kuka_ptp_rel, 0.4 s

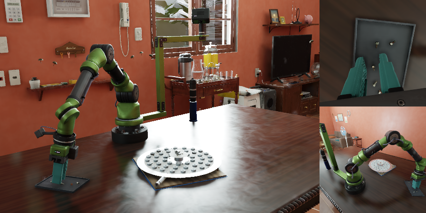R joints 53 47 -2 81 -30 59 -109, 265 -446 788, -15 -17 -98, -74 67 0, 24. Camera 1256 -786 1228, -77 60 -21, 62 79 -3

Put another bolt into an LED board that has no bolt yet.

PTP_REL {A1 6.75, A2 1.54, A3 1.48, A4 -3.93, A5 13.34, A6 5.02, A7 -16.47}
